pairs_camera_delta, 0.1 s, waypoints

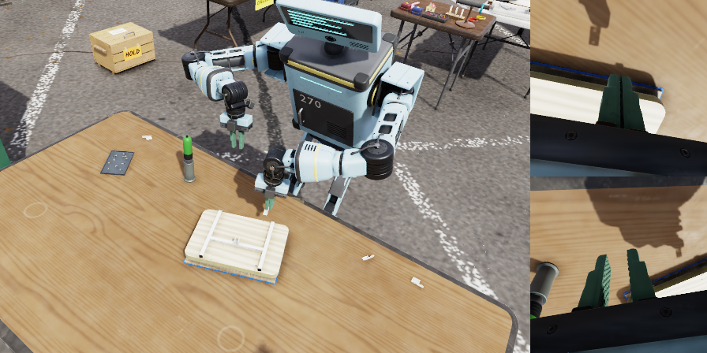R -103 -120 1540, 1 84 54, 92 20 -33, 20. L 15 103 1435, -10 74 66, 97 22 -11, 1. Base. Camera 1094, 7 -75 -65

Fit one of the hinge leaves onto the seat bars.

R: position x=-11 y=-17 z=+18 rotation rx=+3.3 ry=-2.0 rz=+1.0 | L: position x=+0 y=+7 z=+3 rotation rx=-0.5 ry=+0.2 rz=-1.6 grip=-1 | base forward=+0 left=+0 turn_left=+0.0
